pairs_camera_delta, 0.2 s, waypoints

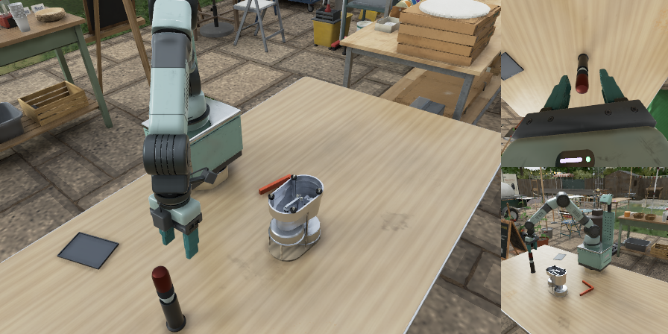R -148 161 781, -1 82 57, 83 33 -46, 56. Camera 848, -5 -79 -62

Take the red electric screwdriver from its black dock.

position x=-32 y=+29 z=-12 rotation rx=+2.2 ry=+0.0 rz=-3.5
